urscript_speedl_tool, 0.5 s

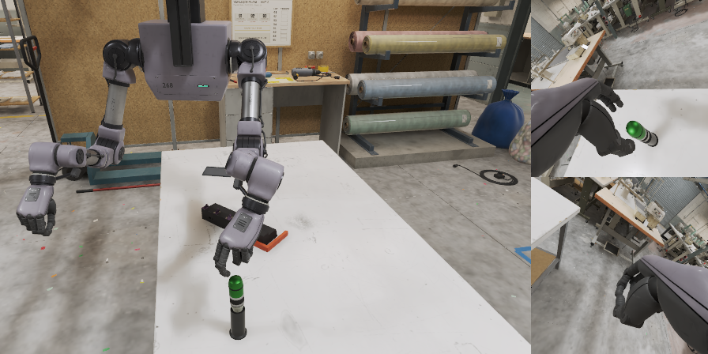R -602 624 861, 0 100 0, -2 0 -100, 0, tips 15 41 108, 21 50 110, 5 43 70, -11 41 62, -27 38 56. L -63 583 706, 1 100 9, 60 -7 80, 62, tips 15 -8 124, 24 -85 125, 5 -85 125, -11 -40 66, -27 -38 60. Base. Camera 831, 1 45 89, 100 -2 0

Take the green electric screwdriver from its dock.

speedl(in_tool([0.000, 0.000, 0.000, 0.00, 0.00, 0.00]), a=5) # right
rq_move(254) # right
set_thumb([0.000, 0.000, 0.000]) # right
set_index([0.000, 0.000, 0.000]) # right
set_middle([0.000, 0.000, 0.000]) # right
set_ring([0.000, 0.000, 0.000]) # right
set_little([0.000, 0.000, 0.000]) # right
speedl(in_tool([-0.042, 0.028, 0.000, 0.05, -0.07, 0.00]), a=5) # left
rq_move(90) # left
set_thumb([0.000, 0.000, 0.000]) # left
set_index([0.000, 0.000, 0.000]) # left
set_middle([0.000, 0.000, 0.000]) # left
set_ring([0.000, 0.000, 0.000]) # left
set_little([0.000, 0.000, 0.000]) # left
set_base([0.000, 0.000, 0.000])
